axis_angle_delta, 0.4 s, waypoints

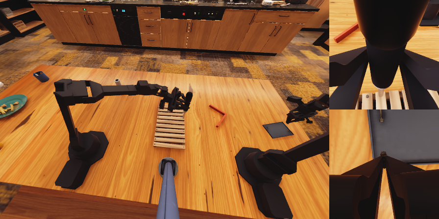R 344 -736 46, 0 -1 -100, -28 96 -1, 2. L 303 -79 175, -9 -90 -43, -100 10 0, 29. Camera -87 8 659, 58 6 -81, 11 -99 0

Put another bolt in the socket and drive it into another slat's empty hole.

right position: 0.0 0.0 1.2; rotation: 0.80 -0.10 -0.58 0.6; gripper: 0.0
left position: 0.0 0.1 0.0; rotation: -0.06 -0.84 -0.54 0.5; gripper: 2.5
